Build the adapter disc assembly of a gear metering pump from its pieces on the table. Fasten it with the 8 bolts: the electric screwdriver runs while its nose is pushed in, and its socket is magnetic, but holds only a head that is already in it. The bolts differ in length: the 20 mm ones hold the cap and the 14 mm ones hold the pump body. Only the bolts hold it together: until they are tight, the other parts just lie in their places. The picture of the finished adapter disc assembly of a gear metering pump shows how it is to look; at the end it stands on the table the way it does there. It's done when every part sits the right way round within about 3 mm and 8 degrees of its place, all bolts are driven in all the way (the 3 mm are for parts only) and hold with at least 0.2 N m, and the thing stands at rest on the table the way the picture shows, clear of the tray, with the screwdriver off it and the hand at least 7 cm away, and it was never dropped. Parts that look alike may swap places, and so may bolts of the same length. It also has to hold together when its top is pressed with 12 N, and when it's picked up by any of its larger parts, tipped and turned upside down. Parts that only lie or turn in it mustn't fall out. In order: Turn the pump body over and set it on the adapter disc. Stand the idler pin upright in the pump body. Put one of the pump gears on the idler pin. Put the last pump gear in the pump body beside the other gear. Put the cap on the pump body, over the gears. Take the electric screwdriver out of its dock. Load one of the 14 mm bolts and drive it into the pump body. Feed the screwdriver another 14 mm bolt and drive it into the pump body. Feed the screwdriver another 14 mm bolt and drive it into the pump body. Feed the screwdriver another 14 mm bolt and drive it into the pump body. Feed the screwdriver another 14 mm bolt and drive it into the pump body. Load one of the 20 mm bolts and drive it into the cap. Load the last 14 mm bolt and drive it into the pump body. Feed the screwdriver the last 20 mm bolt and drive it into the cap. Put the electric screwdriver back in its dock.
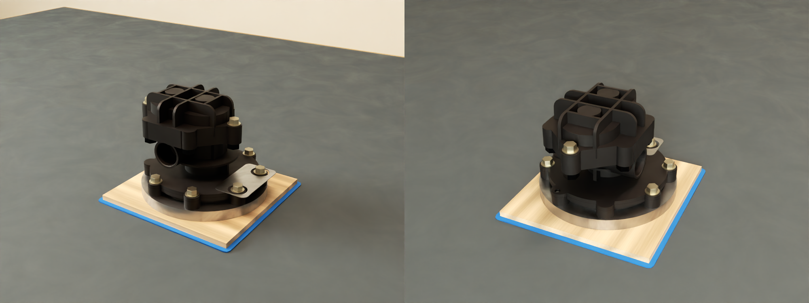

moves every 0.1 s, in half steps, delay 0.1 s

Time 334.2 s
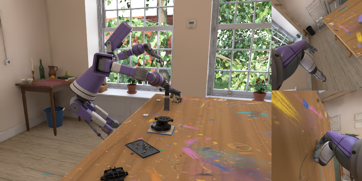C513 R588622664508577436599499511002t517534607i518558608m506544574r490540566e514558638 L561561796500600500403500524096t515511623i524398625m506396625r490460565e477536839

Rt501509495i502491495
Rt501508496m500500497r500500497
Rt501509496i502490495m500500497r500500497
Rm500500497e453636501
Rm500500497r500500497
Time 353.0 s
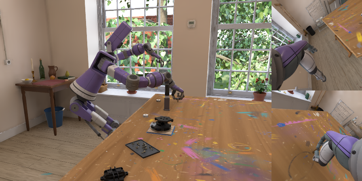C513 R588614659501600500600499499001t518535606i519558607m507545563r490544555e498570622 L561561796500600500403500524096t515511623i524398625m506396625r490460565e477536839

R494412485500484500500
R489406482500482500500
R487406481502480501500
R490402480501480503500
R492408480499480502500
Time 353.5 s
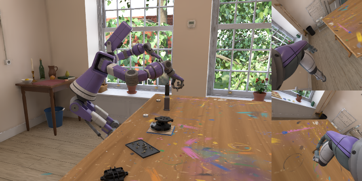C513 R586590655501600500599499514001t518535606i519558607m507545563r490544555e497561617 L561561796500600500403500524096t515511623i524398625m506396625r490460565e477536839

R493420483500482500500e502462494
R494436485500486500500
R496452488500490500500
R496476494500494500500
R499490497
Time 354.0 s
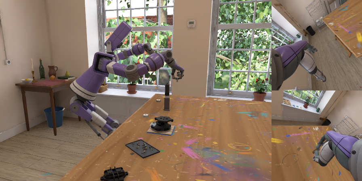C513 R584572651501600500596499527001t518535606i519557607m507545563r490544555e498553616 L561561796500600500403500524096t515511623i524398625m506396625r490460565e477536839

hold
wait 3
B500498500
B499495500
B499492500
B499490499
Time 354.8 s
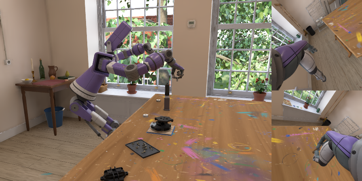C513 R584571650501600500596499528001t518535606i519557607m507545563r490544555e498552615 L561561795500600500403500524096t515511623i524398625m506396625r490460565e476536838

B499487499
B498485499
B498482499
B498480499
B498478499
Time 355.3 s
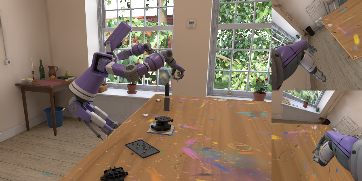C513 R583571642501600500596499527001t518535606i519557607m507545563r490544555e497552607 L560561787500600500403500524096t515511623i524398625m506396625r490460565e476536831

B497476499
B497474499
B497472499
B497469498
B497468498
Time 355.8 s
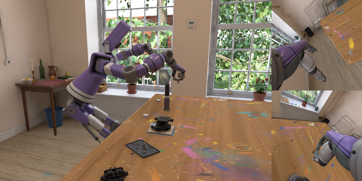C513 R581571628501600500596499527001t518535606i519557607m507545563r490544555e495552594 L559561773500600500403500524096t515511623i524398625m506396625r490460565e475536817

B496466498
B496465498
B496464498
B496463498
B496462498
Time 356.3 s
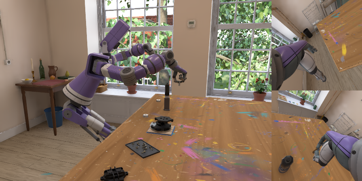C513 R579571608501600500596499526001t518535606i519557607m507545563r490544555e492552574 L558561753500600500403500525096t515511623i524398625m506396625r490460565e475536798

B496461498
B496461498
B496460498
B495460498
B495459498
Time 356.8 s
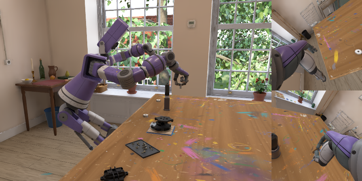C513 R576571586501600500597499525001t518535606i519557607m507545563r490544555e489552553 L557561731500600500403500526096t515511623i524398625m506396625r490460565e473536777

B496460498
B496460498
B496461498
B496462498
B496462498
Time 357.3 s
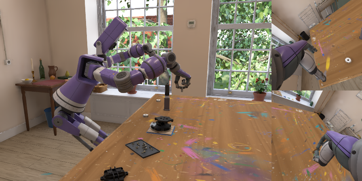C513 R573572562501600500597499525001t518535606i519557607m507545563r490544555e486552530 L555561708500600500404500527096t515511623i524398625m506396625r490460565e472536754

B496464498
B496465498
B496466499
B496467499
B496468498
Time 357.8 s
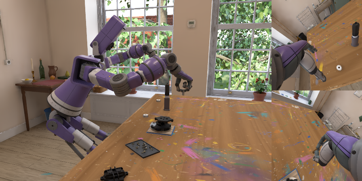C513 R570571542501600500597499524001t518535606i519557607m507545563r490544555e483552510 L553561688500600500404500527096t515511623i524398625m506396625r490460565e470536735

B497470498
B497473499
B498476499
B498477499
B498479499
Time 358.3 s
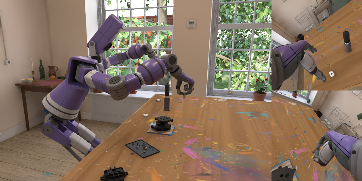C513 R568571526501600500597499524001t518535606i519557607m507545563r490544555e480552494 L551561672500600500404500528096t515511623i524398625m506396625r490460565e469536718

B498481499
B498484499
B498487499
B499489499
B499492500
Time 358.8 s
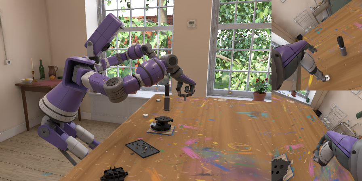C513 R566571515501600500597499523001t518535606i519557607m507545563r490544555e479552484 L550561661500600500404500528096t515511623i524398625m506396625r490460565e468536709

B499494500
hold
hold
hold
hold
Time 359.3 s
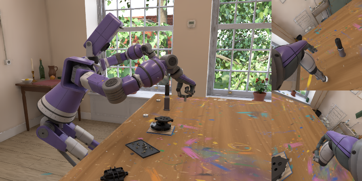C513 R566571512501600500597499523001t518535606i519557607m507545563r490544555e478552482 L550561659500600500404500528096t515511623i524398625m506396625r490460565e467536706

hold
hold
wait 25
Rt501505498
hold
hold
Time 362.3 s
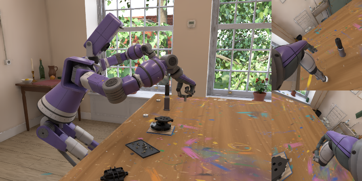C513 R566571513501600500597499523001t518535606i519557607m507545563r490544555e478552482 L550561659500600500404500528096t515511623i524398625m506396625r490460565e468536706

hold
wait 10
R497502501
R489504507500498500500
R480514517
R465536531501496498500
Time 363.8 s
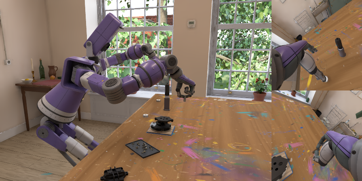C513 R565572513501600500597499524001t518535606i519557607m507545563r490544555e478552481 L550561659500600500404500528096t515511623i524398625m506396625r490460565e468536706

R451558541501494498500
R443566545503492499500
R441570546503492499500
R446566543503494499500
R454560538502494501500
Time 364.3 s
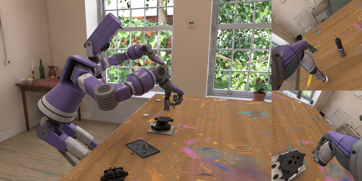C513 R552587524503600501596497529001t518535606i519557607m507545563r490544555e468559476 L550561659500600500404500528096t515511623i524398625m506396625r490460565e468536706

R471552524
R487540513500498500500
hold
R500504500
hold
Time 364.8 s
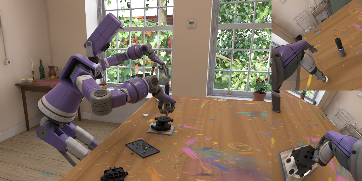C513 R545598530503600501595497532001t518535606i519557607m507545563r490544555e464563474 L550561659500600500404500528096t515511623i524398625m506396625r490460565e468536706

hold
hold
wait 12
R500500500502500494500
R498502499504500489500
R496504499506500481500
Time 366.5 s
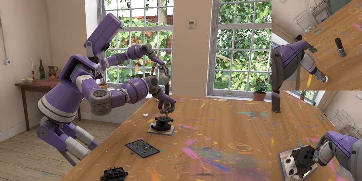C513 R545599530506600502595494532001t518535606i519557607m507545563r490544555e463563474 L550561659500600500404500528096t515511623i524398625m506396625r490460565e468536706

R494504498509500473500
R494504498510500470500
R492504498513500468500
R494504498513500468500
R494506498510500470500e462494488
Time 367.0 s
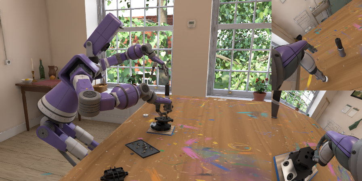C513 R545599529531594511590467530001t518535606i519557607m507545563r490544555e452563469 L550561659500600500404500528096t515511623i524398625m506396625r490460565e467536706

R494506498508500475500
R496504501506500481500
R497504501504500489500
R498506499
R501506498
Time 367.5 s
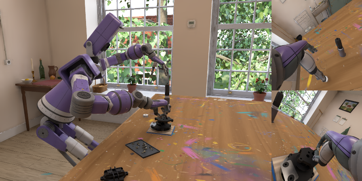C513 R544600530547587516582450528001t518535606i519557607m507545563r490544555e444563467 L550561659500600500404500528096t515511623i524398625m506396625r490460565e467536706

R501504498
R498504499
hold
R498502499499500504500
R499502497498500508500
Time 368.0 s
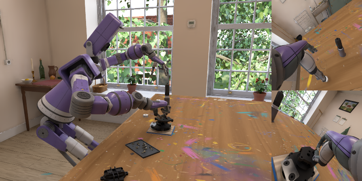C513 R544601530547587516582450528001t518535606i519557607m507545563r490544555e444564467 L550561659500600500404500528096t515511623i524398625m506396625r490460565e467536706

R501500498496500513500
R504500501493500521500
R506500502491500527500t501506497
R506500502490500530500
R506500502490500530500
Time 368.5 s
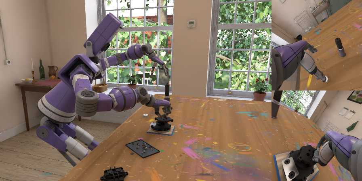C513 R544602529531595511590467530000t519535606i519557607m507545563r490544555e449562468 L550561659500600500404500528096t515511623i524398625m506396625r490460565e468536706

R507500504490498530500t500506497
R507500504489498528500
R508502502489500528500
R506504502494500519500
R504504501498500508500
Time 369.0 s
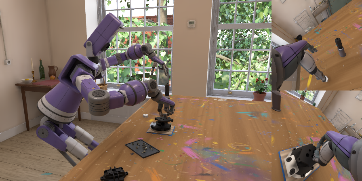C513 R545602530504600502595495532000t518536606i519557607m507545563r490544555e461563473 L550561659500600500404500528096t515511623i524398625m506396625r490460565e468536706

R502504501
R500504500
hold
R500502500
hold
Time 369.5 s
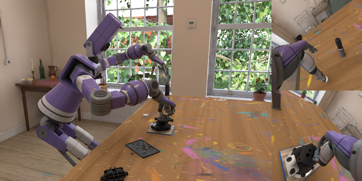C513 R545603530503600501595497532000t518536606i519557607m507545563r490544555e463564474 L550561659500600500404500528096t515511623i524398625m506396625r490460565e468536706

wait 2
Rt500504498i500496498
Rt500501500i500499500
Rt500499500i500501500
Rt500498500i500502500
Rt500497500i500503500
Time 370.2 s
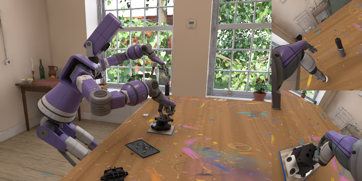C513 R545603530503600501595497532001t518536606i519557607m507545563r490544555e463564474 L550561659500600500404500528096t515511623i524398625m506396625r490460565e467536706

Rt500497500i500503500
Rt500493502i499507500m500499503r500499502
Rt500493501i499508500m500499507r500499505
Rm500499509r500499506
Rr500499505
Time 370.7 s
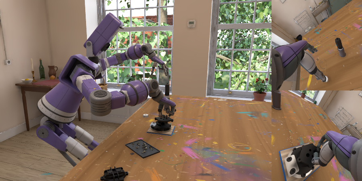C513 R545603530503600501595497532012t518528607i518566607m507544567r490542559e463564474 L550561659500600500404500528096t515511623i524398625m506396625r490460565e467536706

R500496500m500500505r500499505
R500484500r500498504
R501470498
R504460489r500499502
R506458481
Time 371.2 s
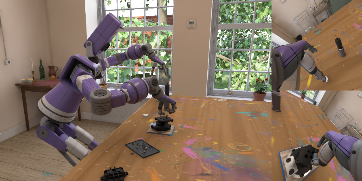C513 R545599529503600501595497532014t518526607i518568607m507543574r490540565e463563474 L550561659500600500404500528096t515511623i524398625m506396625r490460565e468536706

R508466475
R507478477
R504488487
hold
R500500500
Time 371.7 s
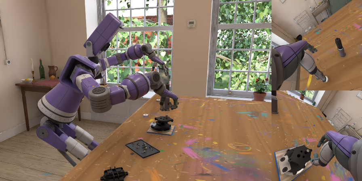C513 R547592524503600501595497532014t518526607i518568607m507543574r490540566e463560473 L550561659500600500404500528096t515511623i524398625m506396625r490460565e468536706

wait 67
Rt499499500i499501501
Rt500497505i499505507m499500506
Rt500486514i500517516m498503524
Rt501474517i504529516m498525544
Rt499468511i506530508m501558543
Rt499476503i505516502m501559526
Rt497488499i504507499m501535506
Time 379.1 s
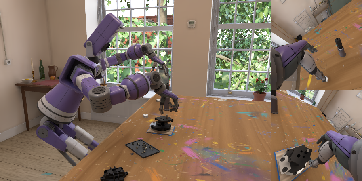C513 R547592525503600501595497532066t518501625i520598625m505566619r490540566e463560473 L550561659500600500404500528096t515511623i524398625m506396625r490460565e468536706

Rt498495498i502503499m501514499
Rt499498499
Rm500504500
R500498500t500501500i500503499m500501500
R499486502i500504499
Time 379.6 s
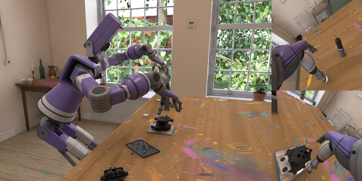C513 R547592525503600501595497532096t515488623i523602626m507606625r490540566e463560473 L550561659500600500404500528096t515511623i524398625m506396625r490460565e468536706

R498472506t500506502i501500500m500497500
R495482528502492494500t500506502i501500500e504492501
R490504556504484489500t500516504i500493502m500492501r500500498
R486522575505478485500t500529503i499486503m500486501r500500497
R485530584505476485500t501536501i499482503m500482500r500500497
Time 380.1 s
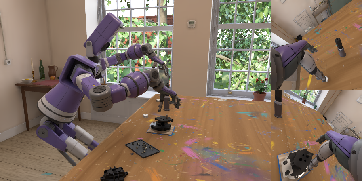C513 R546589531507600503592492538092t515495625i524602626m506602625r490540566e464559473 L550561659500600500404500528096t515511623i524398625m506396625r490460565e467535706

R484532587504476482500t502537495i499481502m500482499r500500497
R483530589504476482500t502528492i499484499m500486498r500500497
R484530587502474482500t499484498i501499497m500496500r500500503
R484532587502474480500t498476501i501502497m500499500e518534523
R484532587502476480500t498475502i501504498m500502501
